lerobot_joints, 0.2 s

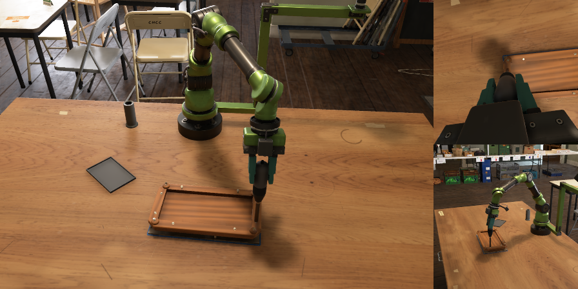R joints -12 29 19 77 -38 73 11, 490 199 207, 25 1 -97, 3 -100 0, 35. Camera 1166 121 830, -79 -4 -61, -6 100 1
{"j1.pos": -11.8, "j2.pos": 29.5, "j3.pos": 18.6, "j4.pos": 77.3, "j5.pos": -37.5, "j6.pos": 73.3, "j7.pos": 11.2, "grip.pos": 37}

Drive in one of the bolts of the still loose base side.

{"j1.pos": -11.7, "j2.pos": 29.8, "j3.pos": 18.7, "j4.pos": 77.4, "j5.pos": -37.2, "j6.pos": 73.2, "j7.pos": 11.1, "grip.pos": 26}
